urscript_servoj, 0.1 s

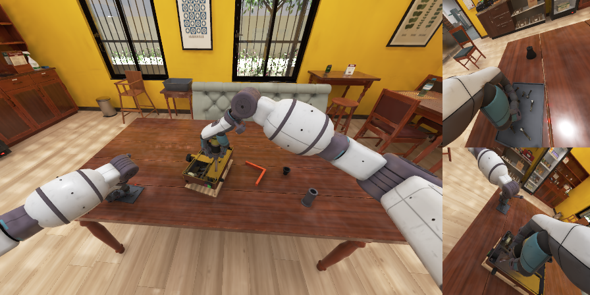R joints 95 33 -63 105 79 -73 -11, 689 27 261, 4 -5 -100, 26 97 -4, 23, tips 21 31 152, 33 74 154, 8 74 154. L joints 62 58 -50 98 38 -107 145, 653 507 2, 18 -2 -98, 39 -92 9, 0, tips 24 -50 133, 28 -67 135, 9 -55 83. Torso joints 453. Base. Head 0 38. Camera 216 0 662, 79 0 -62, 0 -100 0
servoj([1.6513, 0.5834, -1.1043, 1.8358, 1.3794, -1.2828, -0.1857]) # right
rq_move(206) # right
set_thumb([0.021, 0.031, 0.152]) # right
set_index([0.033, 0.074, 0.154]) # right
set_middle([0.008, 0.074, 0.154]) # right
servoj([1.0796, 1.0065, -0.8773, 1.7128, 0.6650, -1.8642, 2.5391]) # left
rq_move(255) # left
set_thumb([0.024, -0.050, 0.133]) # left
set_index([0.028, -0.067, 0.135]) # left
set_middle([0.009, -0.055, 0.083]) # left
set_torso([0.453])
set_base([0.000, 0.000, 0.0000])
set_head([0.0004, 0.6635])

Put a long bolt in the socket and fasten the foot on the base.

servoj([1.6529, 0.5833, -1.1038, 1.8369, 1.3798, -1.2844, -0.1839]) # right
rq_move(239) # right
set_thumb([0.024, 0.052, 0.146]) # right
set_index([0.031, 0.063, 0.150]) # right
set_middle([0.008, 0.065, 0.149]) # right
servoj([1.0813, 1.0089, -0.8739, 1.7177, 0.6686, -1.8693, 2.5384]) # left
rq_move(254) # left
set_thumb([0.025, -0.053, 0.132]) # left
set_index([0.029, -0.065, 0.134]) # left
set_head([-0.0019, 0.6661])
